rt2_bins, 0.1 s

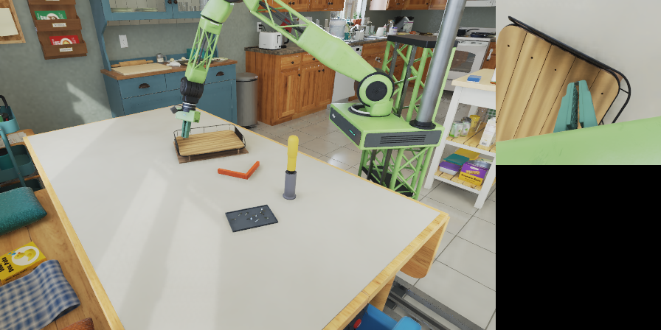R 873 -158 44, 21 28 -94, 80 -60 0, 6. Base. Camera 698 1200 600, -8 -88 -47, -100 10 -1

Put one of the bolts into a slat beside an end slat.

0 128 128 126 128 128 128 255 128 128 128
